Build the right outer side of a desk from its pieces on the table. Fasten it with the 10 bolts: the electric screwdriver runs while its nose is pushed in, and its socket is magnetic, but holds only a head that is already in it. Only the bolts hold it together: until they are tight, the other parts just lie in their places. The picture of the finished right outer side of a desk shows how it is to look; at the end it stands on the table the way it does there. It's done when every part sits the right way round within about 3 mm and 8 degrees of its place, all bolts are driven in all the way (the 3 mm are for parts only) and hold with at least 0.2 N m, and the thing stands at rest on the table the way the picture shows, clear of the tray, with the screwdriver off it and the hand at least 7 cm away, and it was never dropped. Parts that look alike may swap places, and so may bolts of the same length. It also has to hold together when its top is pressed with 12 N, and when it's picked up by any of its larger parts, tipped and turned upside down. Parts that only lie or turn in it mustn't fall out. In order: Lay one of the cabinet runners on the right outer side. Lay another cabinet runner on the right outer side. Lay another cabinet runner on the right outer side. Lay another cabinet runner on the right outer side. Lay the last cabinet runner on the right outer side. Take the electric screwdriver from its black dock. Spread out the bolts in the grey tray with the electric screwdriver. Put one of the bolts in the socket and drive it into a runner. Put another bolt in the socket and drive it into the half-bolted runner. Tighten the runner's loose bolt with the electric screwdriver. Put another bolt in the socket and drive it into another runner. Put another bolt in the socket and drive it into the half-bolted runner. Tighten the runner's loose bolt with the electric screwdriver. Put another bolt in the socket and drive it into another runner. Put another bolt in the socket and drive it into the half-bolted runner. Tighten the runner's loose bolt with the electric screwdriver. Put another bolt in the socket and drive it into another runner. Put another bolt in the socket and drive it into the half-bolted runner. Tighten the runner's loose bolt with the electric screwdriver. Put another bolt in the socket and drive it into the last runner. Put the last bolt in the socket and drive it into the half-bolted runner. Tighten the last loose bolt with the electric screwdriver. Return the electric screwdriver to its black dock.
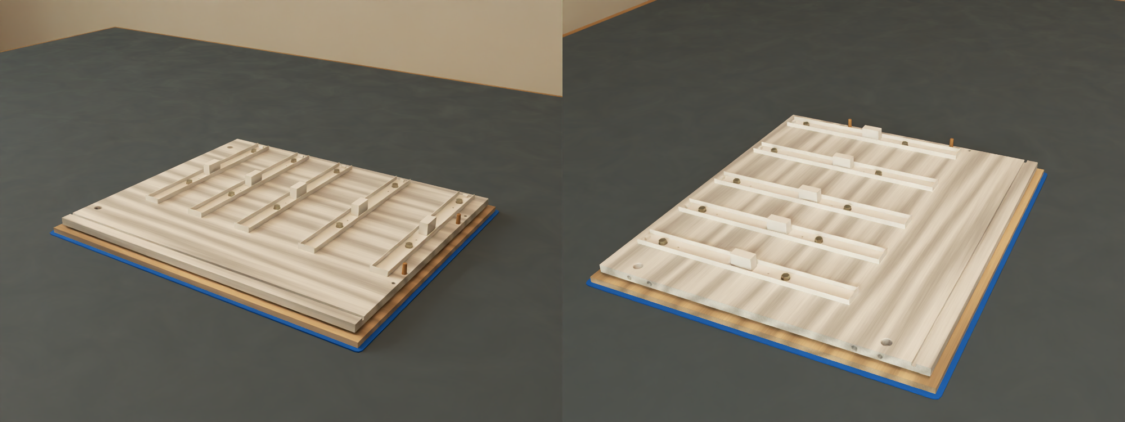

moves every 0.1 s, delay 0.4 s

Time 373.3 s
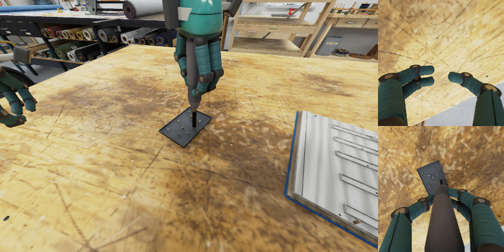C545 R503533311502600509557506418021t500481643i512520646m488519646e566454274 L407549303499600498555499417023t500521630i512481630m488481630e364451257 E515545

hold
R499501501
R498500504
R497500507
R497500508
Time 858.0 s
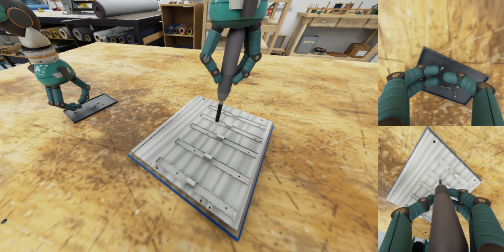C545 R520530319504600499599497514021t500482643i512520645m488519646e576461274 L404566340499600500525500597006t500512629i512489631m488489631e378470281 E515545

hold
hold
hold
hold
hold
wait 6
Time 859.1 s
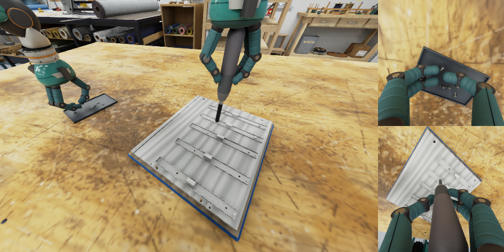C545 R520530319504600499599497514021t500482643i512520645m488519646e576461274 L404566340499600500525500597006t500512629i512489631m488489631e378470281 E515545

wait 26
Ri500478491
hold
hold
hold
hold
hold
hold
hold
R500500500
R500499500
R499498500
hold
R500498500
hold
R500501500
hold
R499501500
R499501499
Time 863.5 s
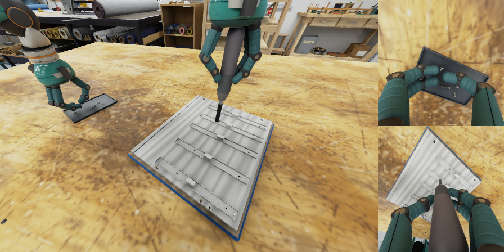C545 R519530319504600499599496514021t500482643i512520645m488519646e576461274 L404566340499600500525500597006t500512629i512489631m488489631e378470281 E515545

hold
hold
hold
hold
hold
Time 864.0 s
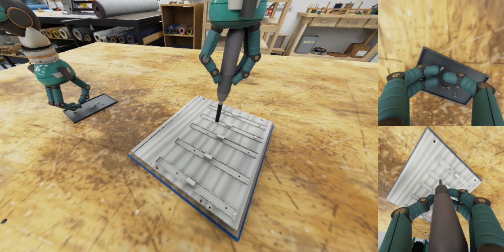C545 R519530319504600499599496514021t500482643i512520645m488519646e576461274 L404566340499600500525500597006t500512629i512489631m488489631e378470281 E515545

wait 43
R500502500
R500503500
R500504500
R500505500
hold
R500504499
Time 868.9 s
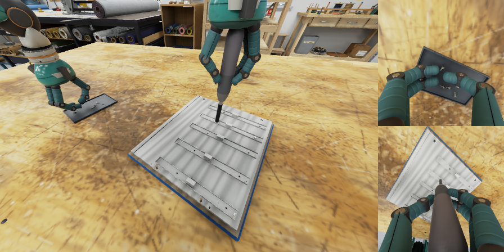C545 R519531319504600499599496514021t500482643i512520645m488519646e576461274 L404566340499600500525500597006t500512629i512489631m488489631e378470281 E515545

hold
hold
hold
hold
hold
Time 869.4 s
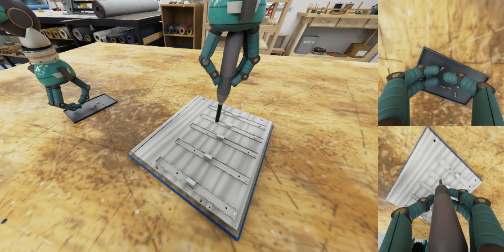C545 R519531319504600500599496514020t500482643i512520645m488519645e576462274 L404566340499600500525500597006t500512629i512489631m488489631e378470281 E515545

hold
hold
hold
hold
R501503500
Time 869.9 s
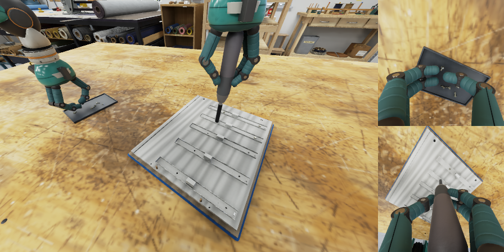C545 R519531319504600500599496514020t500482643i512520645m488518645e576462274 L404566340499600500525500597006t500512629i512489631m488489631e378470281 E515545

hold
hold
hold
hold
hold
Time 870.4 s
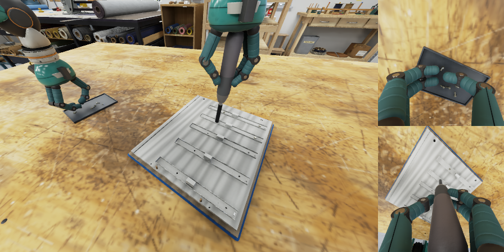C545 R519531319504600500599496514020t500482643i512520645m488518645e576462274 L404566340499600500525500597006t500512629i512489631m488489631e378470281 E515545

hold
hold
R500503499
hold
hold
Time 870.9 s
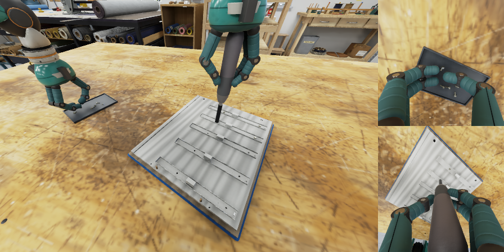C545 R519532319504600500599496514020t500482643i512520645m488518645e576462274 L404566340499600500525500597006t500512629i512489631m488489631e378470281 E515545

R500503500
hold
hold
R501502500
hold
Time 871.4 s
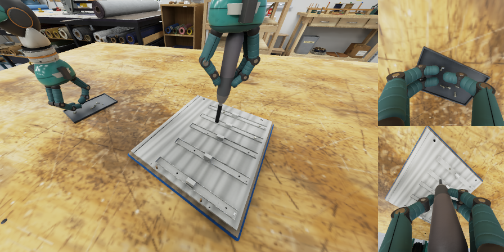C545 R519532319504600500599496514020t500482643i512520645m488518645e576462274 L404566340499600500525500597006t500512629i512489631m488489631e378470281 E515545

R500502501
hold
R500503501
hold
hold
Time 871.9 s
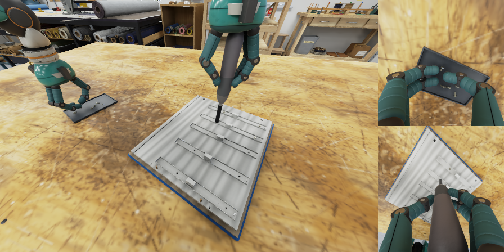C545 R519532319504600500599497514021t500482643i512520645m488519645e576462274 L404566340499600500525500597006t500512629i512489631m488489631e378470281 E515545

R500503501
R500504501
R500504500
hold
hold
